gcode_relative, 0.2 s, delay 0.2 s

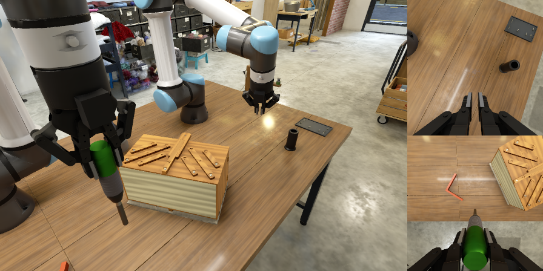R 553 -224 396, 0 0 -100, 0 100 0, 31. L 470 374 214, -13 30 -95, 91 41 1, 10. Camera 854 -306 619, -58 58 -57, 72 70 -3

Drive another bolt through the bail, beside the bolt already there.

T1 G91 G1 X0.0 Y0.1 Z0.0 A0.0 B0.0 C0.0 S21.2
T2 G91 G1 X3.2 Y31.1 Z-11.5 A-2.1 B2.5 C11.6 S10.1
